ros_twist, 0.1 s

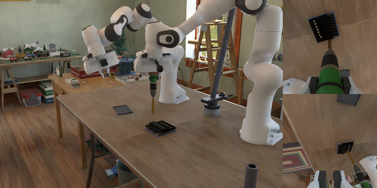R 571 -273 277, -18 35 -92, -98 0 19, 12. L 408 -34 283, 2 0 -100, 97 -26 2, 35. Camera 1202 1147 635, -50 -82 -30, -85 52 -2

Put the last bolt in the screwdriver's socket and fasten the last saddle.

right_twist: {linear: {x: -0.011, y: -0.219, z: 0.083}, angular: {x: -0.71, y: -0.29, z: -0.50}}
right_gripper: {position: 0.012}
left_twist: {linear: {x: -0.089, y: -0.012, z: -0.104}, angular: {x: 0.00, y: 0.00, z: 0.00}}
left_gripper: {position: 0.000}
